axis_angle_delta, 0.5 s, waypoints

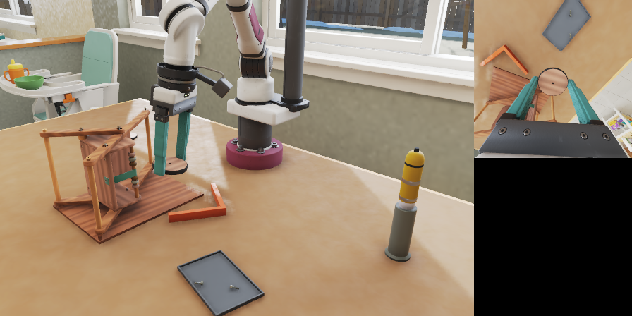R 460 203 961, 11 -9 -99, 93 37 7, 61. Camera 865 758 1261, -66 -64 -40, -69 72 0

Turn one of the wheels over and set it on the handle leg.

position: 5.7 -11.6 4.0; rotation: -0.22 -0.22 -0.95 13.7; gripper: 5.1
